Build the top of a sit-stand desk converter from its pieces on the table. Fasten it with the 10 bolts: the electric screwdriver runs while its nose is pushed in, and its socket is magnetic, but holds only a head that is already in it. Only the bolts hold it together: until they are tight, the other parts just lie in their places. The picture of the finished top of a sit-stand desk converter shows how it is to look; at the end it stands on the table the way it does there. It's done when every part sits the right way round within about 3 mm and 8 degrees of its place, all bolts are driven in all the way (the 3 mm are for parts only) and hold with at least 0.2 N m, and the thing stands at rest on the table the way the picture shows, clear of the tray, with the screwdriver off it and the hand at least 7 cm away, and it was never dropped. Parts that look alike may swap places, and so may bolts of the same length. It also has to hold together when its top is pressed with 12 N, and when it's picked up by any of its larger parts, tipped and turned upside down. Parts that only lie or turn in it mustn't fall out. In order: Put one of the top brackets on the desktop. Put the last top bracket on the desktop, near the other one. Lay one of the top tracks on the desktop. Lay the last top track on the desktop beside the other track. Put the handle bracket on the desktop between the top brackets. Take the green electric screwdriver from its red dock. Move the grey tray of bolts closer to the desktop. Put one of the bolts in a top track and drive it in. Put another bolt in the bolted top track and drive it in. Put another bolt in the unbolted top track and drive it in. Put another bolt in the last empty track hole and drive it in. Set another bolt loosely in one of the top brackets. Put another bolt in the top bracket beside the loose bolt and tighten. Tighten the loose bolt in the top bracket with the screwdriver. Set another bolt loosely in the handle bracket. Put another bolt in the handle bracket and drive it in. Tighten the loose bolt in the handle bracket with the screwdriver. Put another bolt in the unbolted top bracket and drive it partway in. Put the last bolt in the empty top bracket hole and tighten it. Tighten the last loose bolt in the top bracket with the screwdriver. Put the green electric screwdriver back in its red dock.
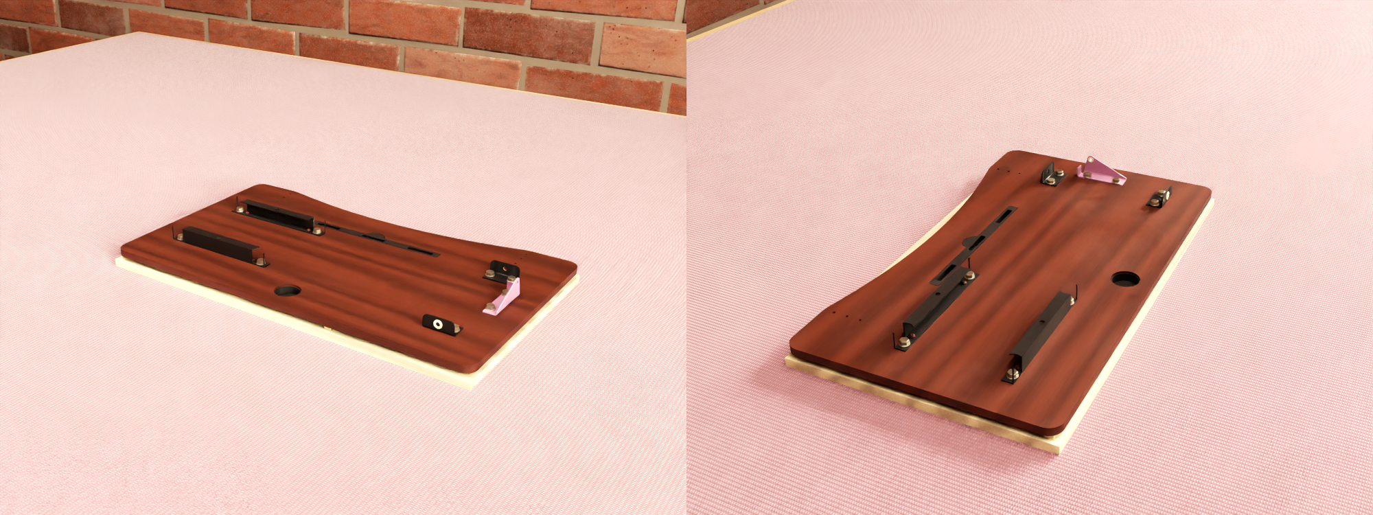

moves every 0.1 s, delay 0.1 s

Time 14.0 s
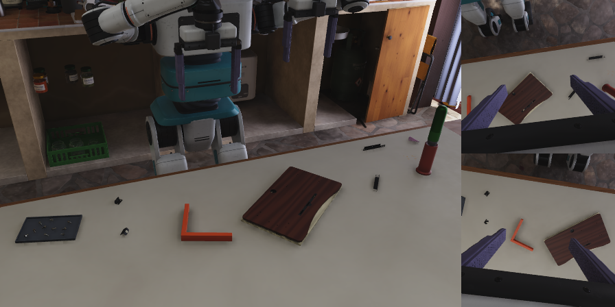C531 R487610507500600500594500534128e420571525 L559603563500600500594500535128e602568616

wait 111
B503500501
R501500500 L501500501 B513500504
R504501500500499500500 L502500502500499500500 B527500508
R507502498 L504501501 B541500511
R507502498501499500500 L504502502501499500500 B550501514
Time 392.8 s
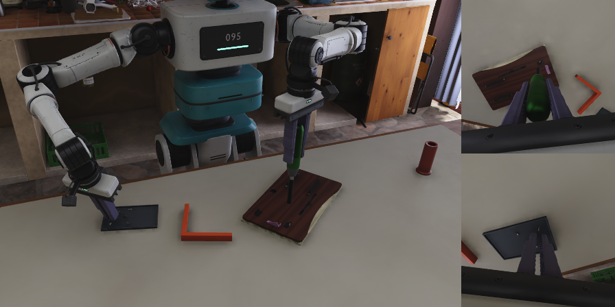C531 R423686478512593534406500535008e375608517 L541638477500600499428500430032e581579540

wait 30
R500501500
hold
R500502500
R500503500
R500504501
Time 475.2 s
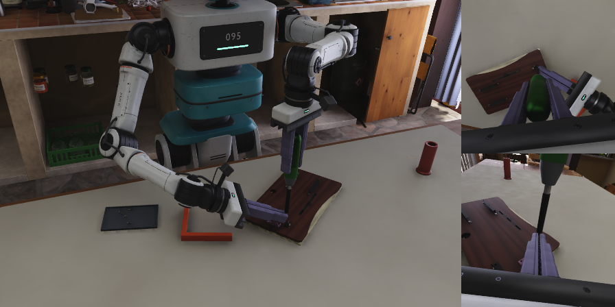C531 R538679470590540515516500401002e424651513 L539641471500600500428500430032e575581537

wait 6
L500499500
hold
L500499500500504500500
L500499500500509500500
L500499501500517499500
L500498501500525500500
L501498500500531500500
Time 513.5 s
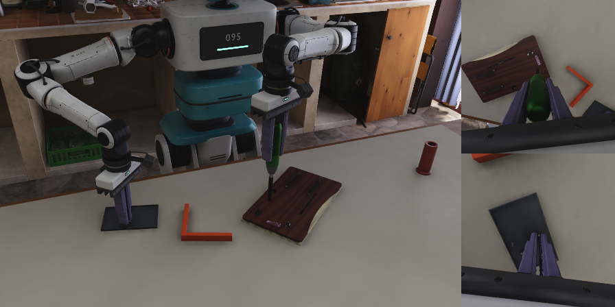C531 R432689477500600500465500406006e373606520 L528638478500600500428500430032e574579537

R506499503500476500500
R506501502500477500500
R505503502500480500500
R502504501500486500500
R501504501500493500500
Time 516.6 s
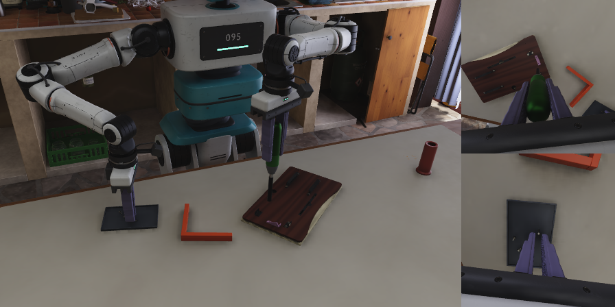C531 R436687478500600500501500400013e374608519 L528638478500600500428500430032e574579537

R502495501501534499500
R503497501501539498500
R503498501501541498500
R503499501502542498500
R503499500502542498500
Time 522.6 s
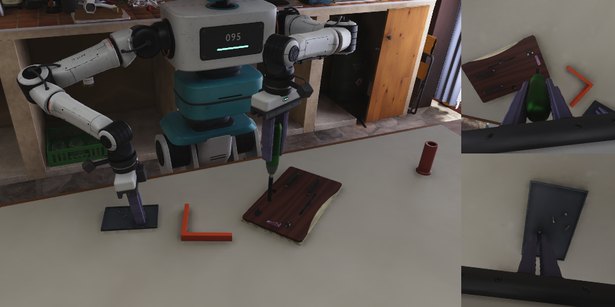C531 R442690479513599502488500599007e373610521 L528638478500600500428500430032e574579537

hold
hold
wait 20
R500500500500500500497
R500499500
R500495500
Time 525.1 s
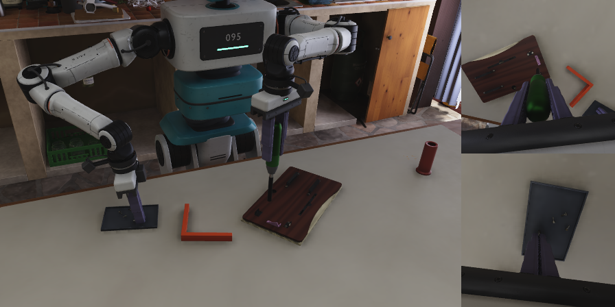C531 R442690479513599502488500599002e373610521 L528638478500600500428500430032e574579537

R501489500
R503485500500497499500
R507483500499492497500
R513484500498485494500
R521488499497477491500
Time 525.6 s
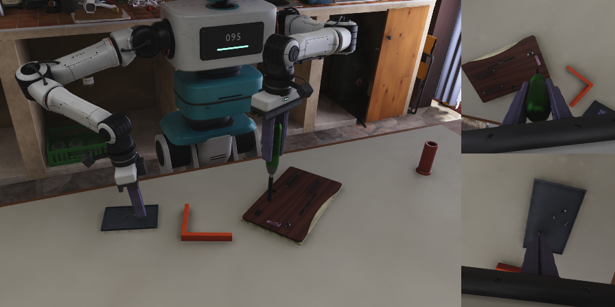C531 R443684479515599502482501598002e373607521 L528638478500600500428500430032e574579537

R528493499495470489500
R532498499492466487500
R534500499490464486500
R534500500488463485500
R534500500486464485500
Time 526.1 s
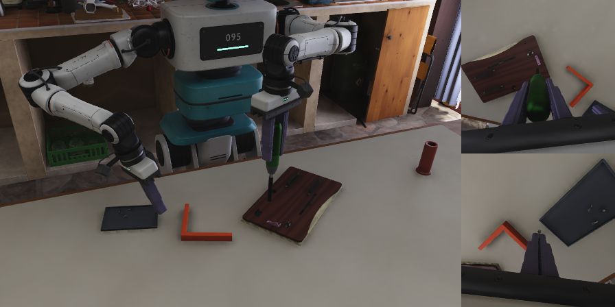C531 R461681478536593505429524566002e376615519 L528638478500600500428500430032e574579537

R534501499485465485500
R534500499483466485500
R534500498481467484500e512523500
R533500498480467484500
R533500499479468484500
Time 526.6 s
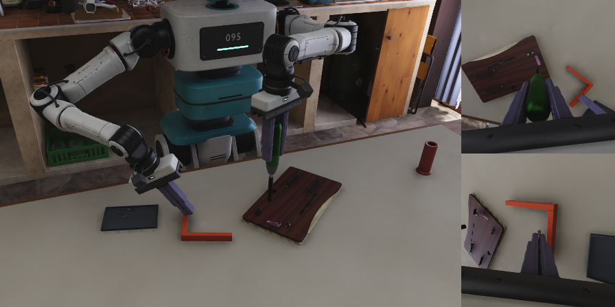C531 R478681477555583508417555506002e381624518 L528638478500600500428500430032e574579537

R533499499477470483500
R534499499475472483500
R533499498474473483500
R533498498473474483500
R533498498471475482500
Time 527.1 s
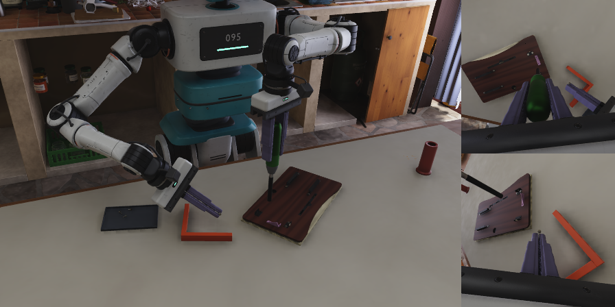C531 R496681476573567511452562438002e390636518 L528638478500600500428500430032e574579537

R533499499470477482500
R533499499470479482500
R531498499471482483500
R529498499475485486500
R527498501480489489500
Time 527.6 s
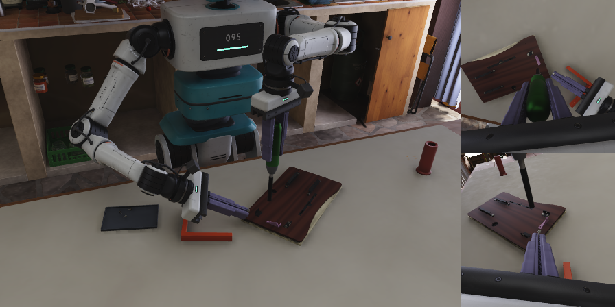C531 R516680475588546514506518402002e406649519 L528638478500600500428500430032e574579537

R523498502487494493500
R518498502493497497500
R513498502
R509499502
R505500501
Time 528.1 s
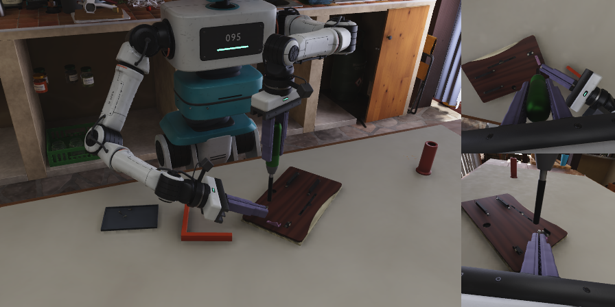C531 R527679475590540515516500401002e412652518 L528638478500600500428500430032e574579537

hold
hold
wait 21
L500500499
L500500498
L501501498
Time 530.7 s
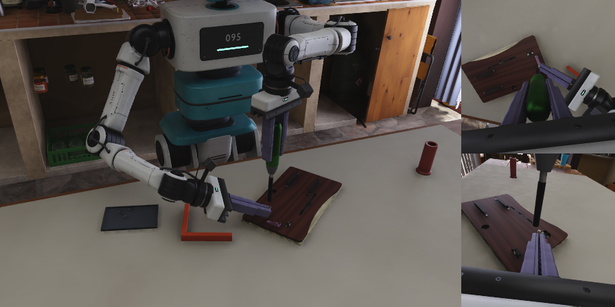C531 R528679475590541515516500401002e413652518 L528638478500600500428500430032e574579537

L501502497
L501502496
L500502497
R500499500 L500502498
L501502499
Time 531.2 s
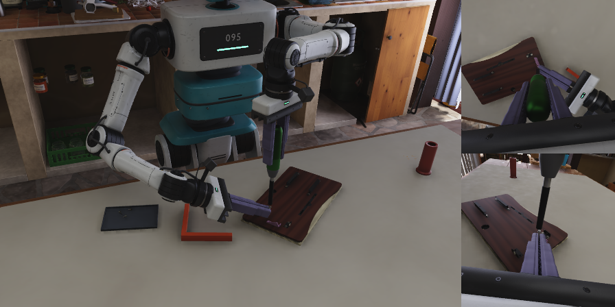C531 R528679475590541515516500401002e413652518 L528639476500600500428500430032e573580536

L501502500
L500501500
L499500500
L499501500
hold
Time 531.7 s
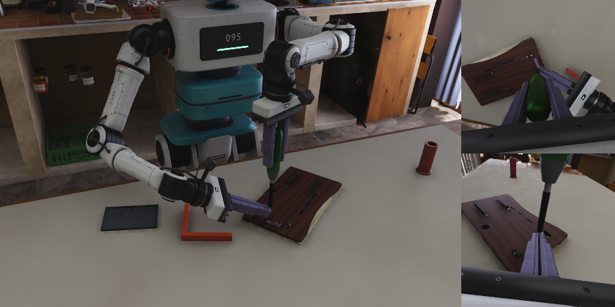C531 R528679475590541515516500401002e413652518 L528641476500600500428500430032e573581536

hold
hold
hold
R500499500500500499500
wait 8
L500500500500503500500
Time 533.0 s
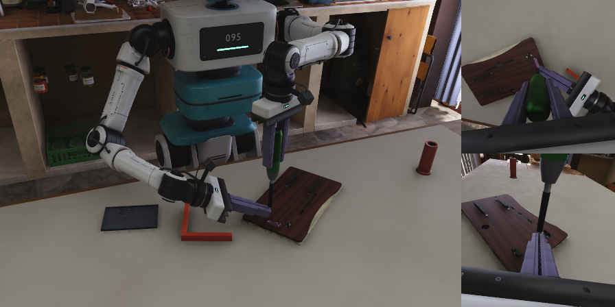C531 R528679475590540515516500401002e413652518 L528641476500600500428500430032e573581536

L500500500500508500500
L500500500500515500500
L500500501500524500500
L500500501500530500500
L500500500500533500500
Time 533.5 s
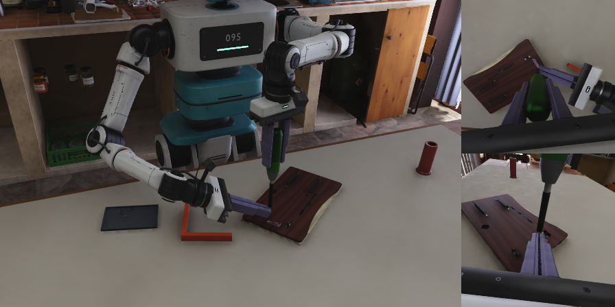C531 R528679475590540515516500401001e413652518 L528641476500600500414500449032e573581536

L501500500500527500500
L500500500500513500500
L500499500500495500500
L500499500500478500500
L500499500500466500500
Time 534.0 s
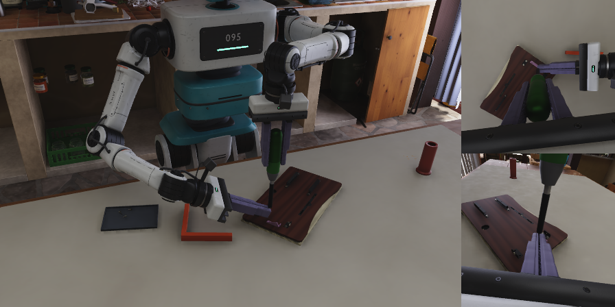C531 R528679475590540515516500401001e413652518 L528641476500600500403500474032e573581536

L500499500500459500500
L500499500500457499500
L500499500500457499500
L500499500500459499500
L500499500500462500500
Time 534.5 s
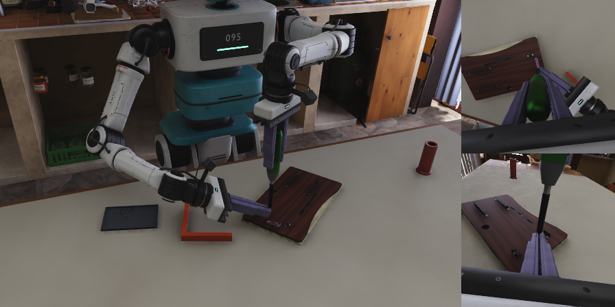C531 R528679475590540515516500401001e413652518 L528641476500600500443500418032e573581536

L500499500500472500500
L500499500500487500500
L500499500500506500500
L500499501500523500500
L500499501500531500500
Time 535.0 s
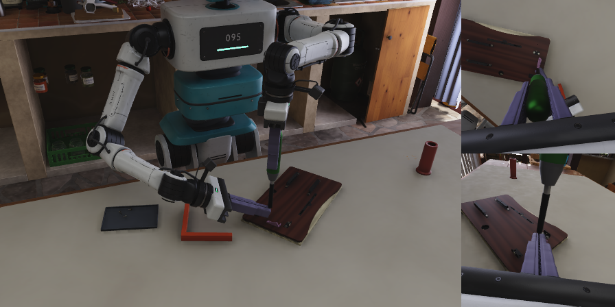C531 R528679475590540515516500401001e413652518 L528641476500600500476500403032e573580536

L500499500500532500500
L500499500500527500500
L500499500500519500500
L500499501500511500500
hold
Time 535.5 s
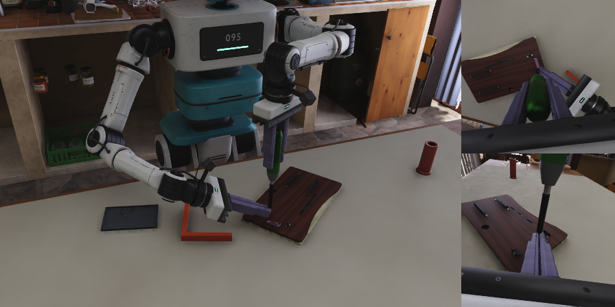C531 R528679475590540515516500401001e413652518 L528641476500600500430500429032e573581536

hold
hold
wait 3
L499498500
L498498500
hold
